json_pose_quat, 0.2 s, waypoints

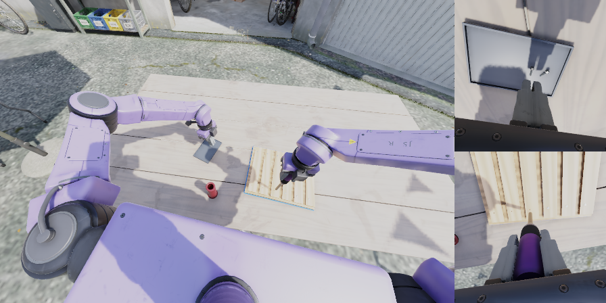R 355 -151 961, 0 0 -100, 7 -100 0, 30. L 531 195 807, -3 -15 -99, 97 -25 1, 3. Base. Camera 116 15 1470, 49 11 -86, 22 -97 0
{"right": {"position": [0.355, -0.151, 0.961], "rotation": [0.001, 0.999, 0.035, -0.001], "gripper": 0.030}, "left": {"position": [0.531, 0.195, 0.807], "rotation": [0.050, 0.789, 0.610, -0.059], "gripper": 0.003}, "base": [0.000, 0.000, 0.000]}

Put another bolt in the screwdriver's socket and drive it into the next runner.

{"right": {"position": [0.354, -0.151, 0.962], "gripper": 0.021}, "left": {"gripper": 0.006}}
